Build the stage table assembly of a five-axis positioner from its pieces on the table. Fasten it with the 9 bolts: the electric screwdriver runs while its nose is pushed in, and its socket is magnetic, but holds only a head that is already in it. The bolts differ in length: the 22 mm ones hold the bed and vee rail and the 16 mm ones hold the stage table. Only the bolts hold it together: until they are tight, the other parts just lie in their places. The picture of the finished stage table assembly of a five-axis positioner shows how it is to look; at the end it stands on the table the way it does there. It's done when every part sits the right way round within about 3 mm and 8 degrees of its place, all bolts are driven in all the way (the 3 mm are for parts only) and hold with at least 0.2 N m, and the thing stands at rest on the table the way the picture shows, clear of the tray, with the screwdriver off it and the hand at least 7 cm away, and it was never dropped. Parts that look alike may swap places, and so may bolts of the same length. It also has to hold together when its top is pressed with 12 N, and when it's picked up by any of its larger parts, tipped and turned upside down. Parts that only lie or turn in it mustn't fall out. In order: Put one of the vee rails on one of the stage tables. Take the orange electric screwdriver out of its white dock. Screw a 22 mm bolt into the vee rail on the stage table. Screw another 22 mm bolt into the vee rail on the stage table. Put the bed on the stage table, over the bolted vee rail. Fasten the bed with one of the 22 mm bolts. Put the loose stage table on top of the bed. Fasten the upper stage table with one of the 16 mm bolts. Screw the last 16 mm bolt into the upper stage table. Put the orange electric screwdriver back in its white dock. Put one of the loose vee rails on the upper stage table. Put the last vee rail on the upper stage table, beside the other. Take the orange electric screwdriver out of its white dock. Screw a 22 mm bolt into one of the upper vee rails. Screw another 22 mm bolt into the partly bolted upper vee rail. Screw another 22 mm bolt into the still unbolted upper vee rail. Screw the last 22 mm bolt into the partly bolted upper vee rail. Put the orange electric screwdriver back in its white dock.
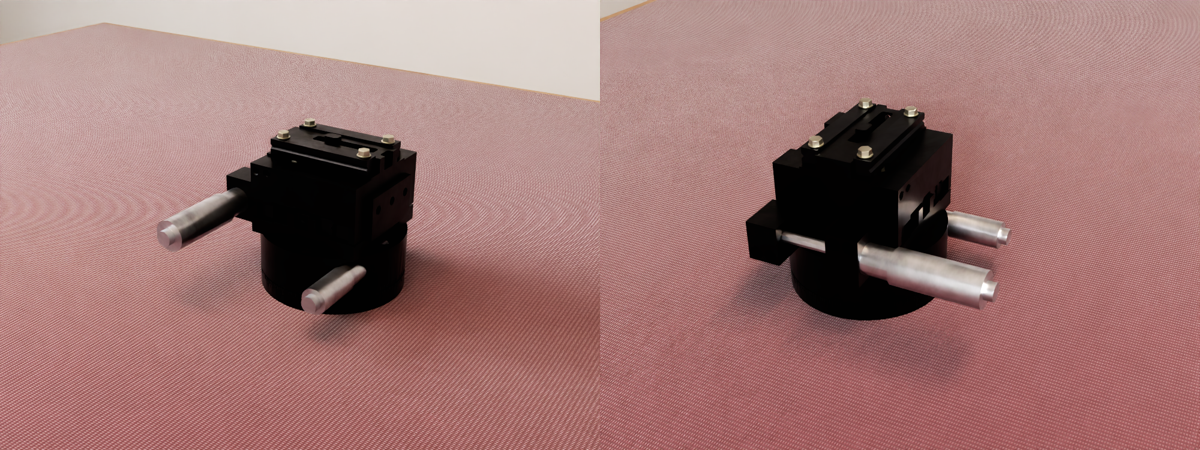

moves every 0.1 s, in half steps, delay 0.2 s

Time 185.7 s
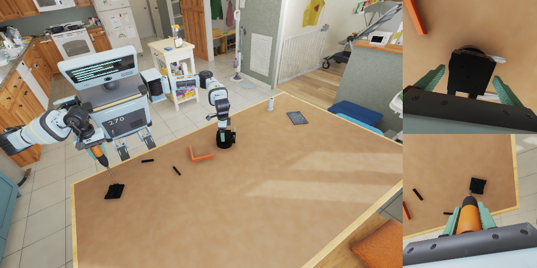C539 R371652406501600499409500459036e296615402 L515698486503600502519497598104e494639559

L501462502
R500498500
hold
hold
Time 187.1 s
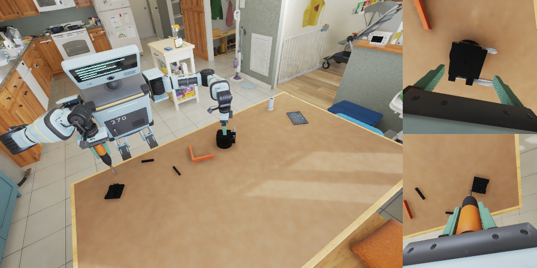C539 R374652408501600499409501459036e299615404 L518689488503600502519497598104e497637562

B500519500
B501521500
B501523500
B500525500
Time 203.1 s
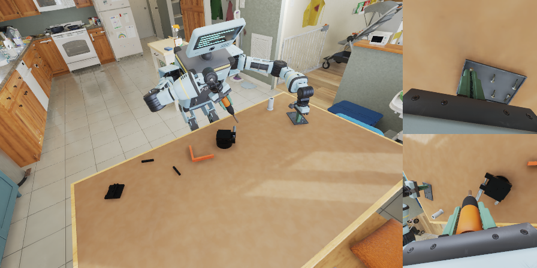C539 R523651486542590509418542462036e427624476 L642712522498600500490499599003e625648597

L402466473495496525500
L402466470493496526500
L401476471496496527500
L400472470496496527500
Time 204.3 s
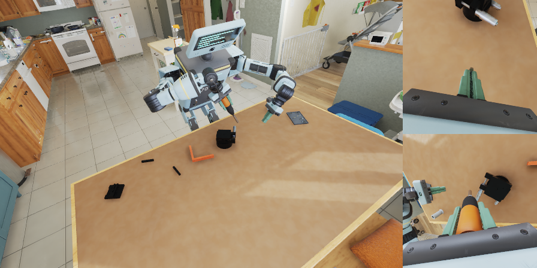C539 R523651486542590509418542462036e427624476 L577693502445583487481502598003e621652587

L399480472495498529500e480522472
L403484475495498529500
L407482477495496529500
L423488480496496527500
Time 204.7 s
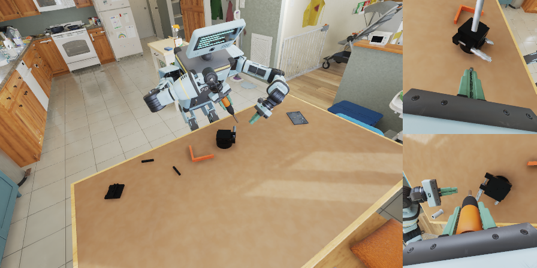C539 R523651487542590509418542462036e427624476 L555689496429569484478500598003e616657581

L443496485497498521500
L469500492499500513500
L489500498
hold
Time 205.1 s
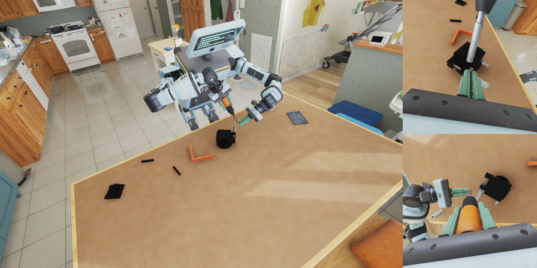C539 R523651486542590509418542462036e427624476 L540687492419555481476498597003e611663576

hold
hold
hold
L500500500
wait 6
R499502503
R499510510e497498499
R501514513
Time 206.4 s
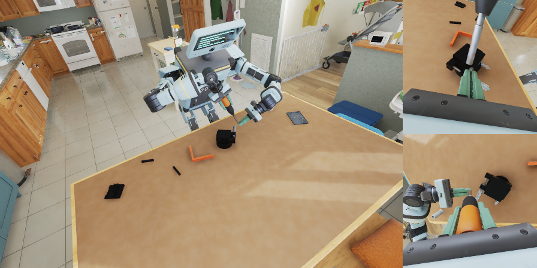C539 R523651487542590509418542462036e427624476 L539687492418554481476498597003e610664576

R503510508
R502506503503502501500
R501500502504508500500 L500496500
R498500501506514501500
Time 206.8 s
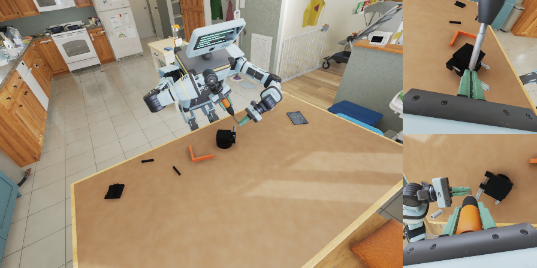C539 R524654488542590509418542462036e427625476 L539687492418554481476498597003e610664576

R498498501508516502500
R500500500509520503500
R500500500512526504500
R500500500514530503500
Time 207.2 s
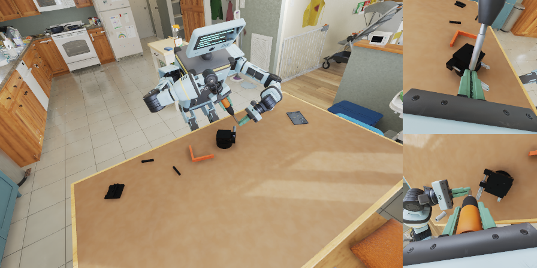C539 R524653488542590510414543474036e427625476 L539687492418554481476498597003e610664576

R498498501514532503500
R498496501515532505500e498488501
R500496500515532505500
R500498500515532505500 L502502499500498500500
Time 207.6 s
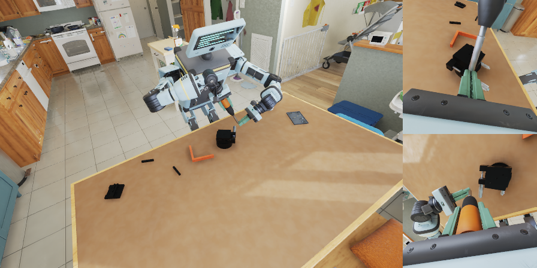C539 R524654489542590509409542499036e426625476 L539687492418554481477498597002e610664576

R497500499515532505500
R497496499515532505500
R498496501515532505500 L501500502
R498496501515532505500
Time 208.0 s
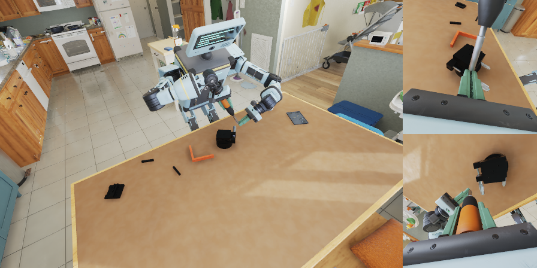C539 R524654488541591509411538526036e426623476 L539687492418554481476498597002e610664576

R500496500514532503500
R499496498514532503500e497490502
R499498498515532505500
R498498501514532503500
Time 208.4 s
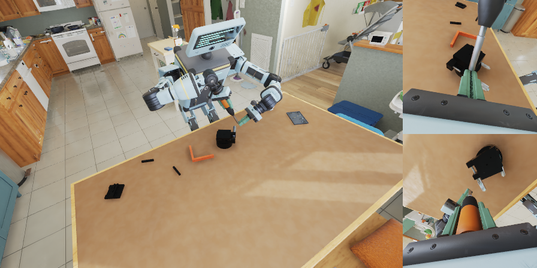C539 R524654488541591509420531551036e426623476 L539687492418554480476498597003e610663576

R498498501512528504500
R500496500509522503500
hold
hold
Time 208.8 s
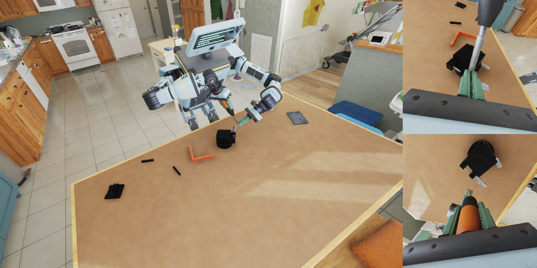C539 R524654488541591510433522571036e426621477 L539687492418554480476498597002e610663576

hold
hold
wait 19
L500502500500500500514
L500502500500500500512
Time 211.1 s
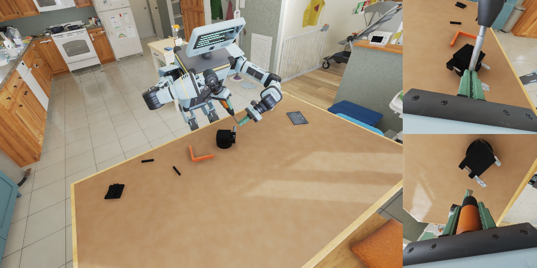C539 R524654488541591510435521573036e426621477 L539687492418554480476498597003e610663576

hold
R498498501
L506494501
L519486504
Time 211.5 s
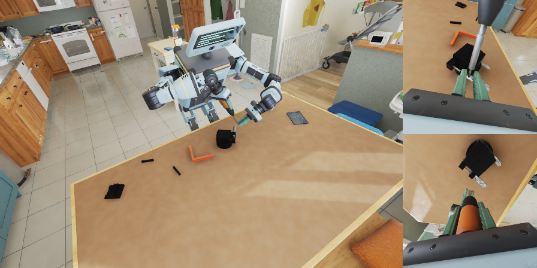C539 R524654488540591510435521573036e426621477 L539687492418554480476498597015e610664576

R496496498500500504500 L537474509
R487494494496500517500 L555464515
R476496492492500531500 L566454514500500500540
R466502488488500544500 L567450516500500500540
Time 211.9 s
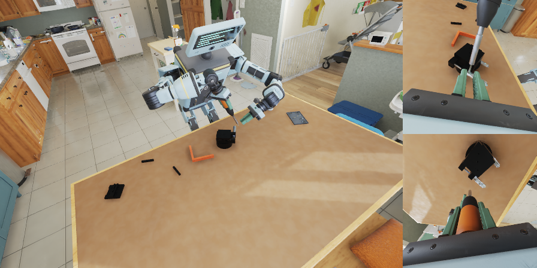C539 R523654488538592509434519573036e426621477 L545683494418554480476498597015e612662578

R464510488487500546500 L566448514500502500540
R473518491489500538500 L562448515500502500531
R484518494494500523500 L552454514
R492510498 L538464511
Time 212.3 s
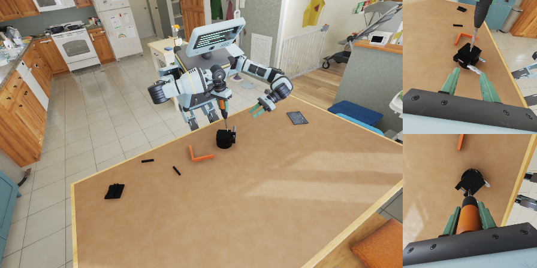C539 R516656486507600501430504572036e435614477 L560672497418554481476499597050e617657583

R497500499499500503500 L523474506
L508488502e505488504
R500498500
L500500500
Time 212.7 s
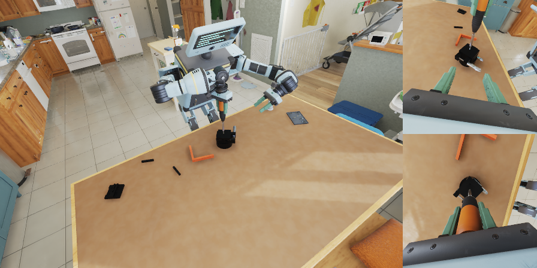C539 R514658485500600499430500572036e438614477 L567665499418554481476499597060e619653585

hold
hold
hold
hold
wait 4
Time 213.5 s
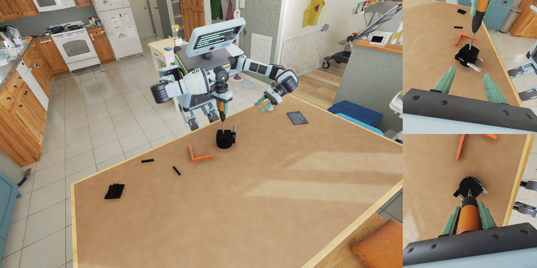C539 R514658485500600499430500572036e438614477 L567665499418554481476498597060e619652585

hold
hold
hold
hold
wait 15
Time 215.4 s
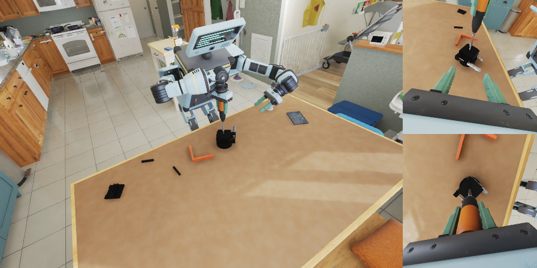C539 R514658485500600499430500572036e438614477 L567665499418554481476498597060e619652585

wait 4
R501500502
R501504502
R501506502
R500504500
R500504500
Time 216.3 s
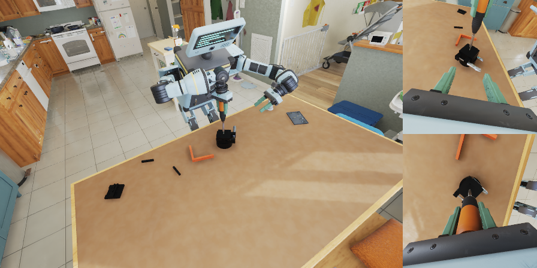C539 R514659485500600499430500572036e438614477 L567665499418554481476498597060e619652585

R500506500
R500508500e500496500
R500502500
hold
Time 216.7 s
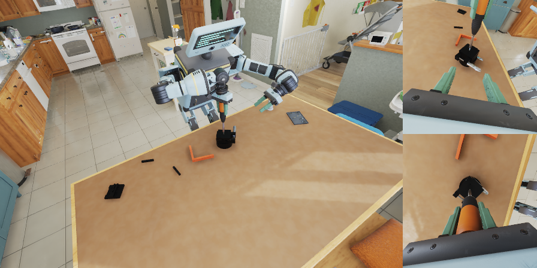C539 R514660485500600499430500572036e438615477 L567665499418554481476498597060e619652585

hold
hold
hold
R500500500
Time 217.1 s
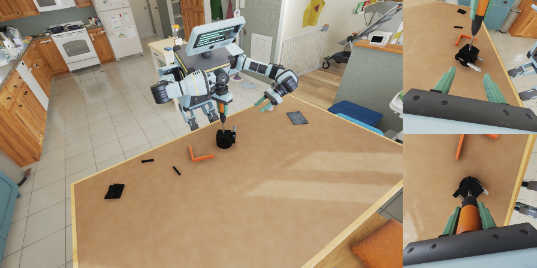C539 R514660485500600499430500572036e438614477 L567665499418554481476498597060e619651586

R500506500
R502510499
R500512500
R500510500
R500508500
